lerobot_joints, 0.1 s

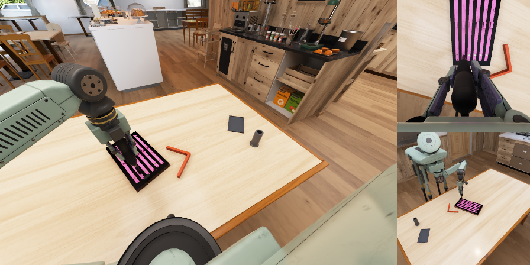R joints -77 108 68 122 63 98 -72, 584 66 182, 1 0 -100, 36 -93 0, 31. Torso joints 579. Base. Head -26 45. Camera 229 -36 551, 63 -31 -71, -44 -90 0
{"j1.pos": -76.6, "j2.pos": 107.7, "j3.pos": 67.6, "j4.pos": 122.1, "j5.pos": 63.0, "j6.pos": 97.9, "j7.pos": -72.4, "grip.pos": 25, "t1.pos": 578.7, "forward.pos": 0.0, "left.pos": 0.0, "turn_left.pos": 0.0, "pan.pos": -26.1, "tilt.pos": 45.1}

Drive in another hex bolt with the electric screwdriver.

{"j1.pos": -76.7, "j2.pos": 107.7, "j3.pos": 67.7, "j4.pos": 122.1, "j5.pos": 63.2, "j6.pos": 97.9, "j7.pos": -72.2, "grip.pos": 0, "t1.pos": 578.8, "forward.pos": 0.0, "left.pos": 0.0, "turn_left.pos": 0.0, "pan.pos": -26.1, "tilt.pos": 45.1}
